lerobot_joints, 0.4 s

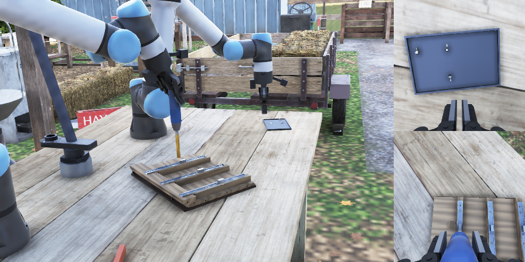R joints 44 -2 117 140 86 -9, 334 59 244, 25 34 -91, 81 -59 0, 32. L joints -43 9 124 133 87 150, 493 615 76, 4 -4 -100, 21 -98 5, 6. Camera 804 -1100 524, -32 90 -30, 95 32 -5
{"right_j1.pos": 44.3, "right_j2.pos": -2.1, "right_j3.pos": 117.4, "right_j4.pos": 139.9, "right_j5.pos": 85.9, "right_j6.pos": -8.6, "right_grip.pos": 37, "left_j1.pos": -42.5, "left_j2.pos": 8.6, "left_j3.pos": 124.4, "left_j4.pos": 133.2, "left_j5.pos": 86.8, "left_j6.pos": 149.9, "left_grip.pos": 7}

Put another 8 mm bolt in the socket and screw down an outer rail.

{"right_j1.pos": 44.4, "right_j2.pos": -2.1, "right_j3.pos": 117.4, "right_j4.pos": 139.9, "right_j5.pos": 85.9, "right_j6.pos": -8.6, "right_grip.pos": 0, "left_j1.pos": -41.6, "left_j2.pos": 10.6, "left_j3.pos": 123.0, "left_j4.pos": 133.7, "left_j5.pos": 90.0, "left_j6.pos": 155.9, "left_grip.pos": 9}
